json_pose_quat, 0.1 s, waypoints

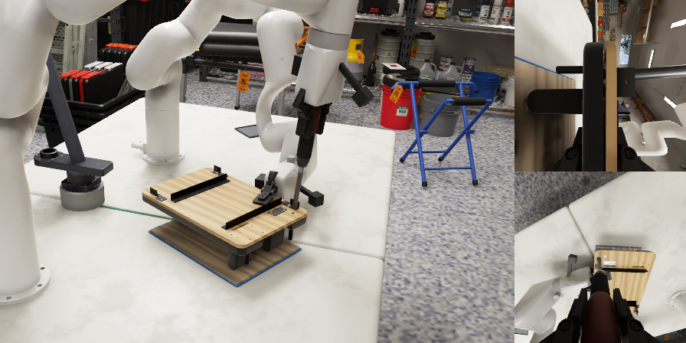R 535 -39 287, -10 1 -99, -41 -91 3, 33. L 447 -20 83, -14 -99 -2, -1 -2 100, 24. Camera 670 -1010 610, -22 89 -40, 96 26 5
{"right": {"position": [0.535, -0.039, 0.287], "rotation": [0.005, 0.976, -0.213, -0.050], "gripper": 0.033}, "left": {"position": [0.447, -0.020, 0.083], "rotation": [0.699, 0.712, -0.052, -0.046], "gripper": 0.024}}

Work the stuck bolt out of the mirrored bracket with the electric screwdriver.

{"right": {"position": [0.535, -0.039, 0.285], "rotation": [0.007, 0.974, -0.222, -0.049], "gripper": 0.001}, "left": {"position": [0.444, -0.022, 0.077], "rotation": [0.687, 0.723, -0.049, -0.044], "gripper": 0.000}}
